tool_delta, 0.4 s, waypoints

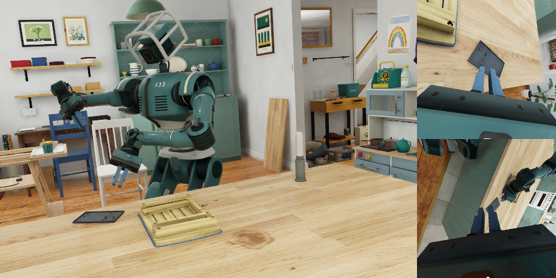R -549 157 1564, 51 77 -39, 74 -62 -27, 10. L -357 349 1300, -24 66 -71, -88 -45 -13, 11. Base. Camera 447, -1 16 99, 100 8 0

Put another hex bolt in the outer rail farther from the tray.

R500500500 L482496528505522545500 B500500500
